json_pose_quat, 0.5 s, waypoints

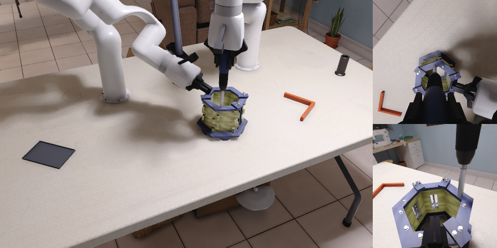R 378 -67 916, 73 58 -36, 59 -80 -11, 0. L 484 -59 1076, 0 1 -100, -68 -73 0, 34. Camera 1307 -566 1572, -72 33 -62, 42 91 0
{"right": {"position": [0.378, -0.067, 0.916], "rotation": [0.219, -0.792, -0.225, -0.524], "gripper": 0.000}, "left": {"position": [0.484, -0.059, 1.076], "rotation": [0.002, -0.930, 0.367, 0.001], "gripper": 0.034}}

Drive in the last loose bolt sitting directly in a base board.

{"right": {"position": [0.375, -0.069, 0.908], "rotation": [0.217, -0.798, -0.225, -0.515]}, "left": {"position": [0.484, -0.058, 1.068], "rotation": [0.001, -0.930, 0.367, 0.003], "gripper": 0.000}}
